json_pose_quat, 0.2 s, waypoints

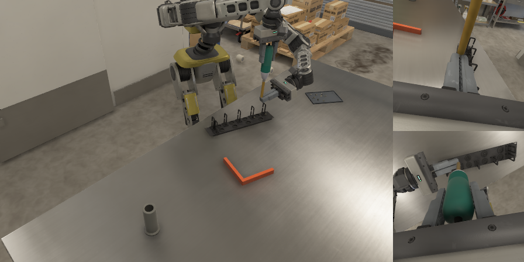R 504 -2 1068, 0 0 -100, 0 -100 0, 36. L 504 10 889, 4 -97 -24, -100 -4 0, 2. Base. Camera 1400 -678 1590, -72 32 -62, 40 92 0
{"right": {"position": [0.504, -0.002, 1.068], "rotation": [0.002, -1.000, -0.001, -0.001], "gripper": 0.036}, "left": {"position": [0.504, 0.010, 0.889], "rotation": [0.427, 0.567, -0.546, 0.444], "gripper": 0.002}, "base": [0.000, 0.000, 0.000]}

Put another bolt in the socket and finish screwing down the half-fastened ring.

{"right": {"position": [0.504, -0.002, 1.064], "gripper": 0.026}, "left": {"position": [0.504, 0.010, 0.890], "rotation": [0.428, 0.567, -0.546, 0.445], "gripper": 0.000}}
